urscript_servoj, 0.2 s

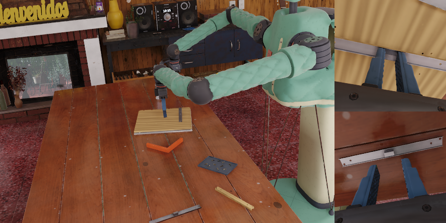R joints 28 96 -47 114 87 -71 18, 542 -659 837, 0 0 -100, 4 -100 0, 34. L joints 81 7 -93 90 -99 86 -104, 704 -229 838, 0 0 -100, 13 99 0, 17. Torso joints 630. Camera 1000 1741 1659, -14 -91 -39, -98 19 -8
servoj([0.4931, 1.6707, -0.8151, 1.9814, 1.5166, -1.2402, 0.3172]) # right
rq_move(176) # right
servoj([1.4137, 0.1155, -1.6214, 1.5643, -1.7302, 1.4945, -1.8123]) # left
rq_move(216) # left
set_torso([0.630])

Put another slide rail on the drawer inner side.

servoj([0.4936, 1.6705, -0.8146, 1.9827, 1.5163, -1.2409, 0.3180]) # right
servoj([1.4081, 0.0866, -1.6310, 1.5370, -1.7333, 1.4857, -1.8873]) # left
rq_move(232) # left
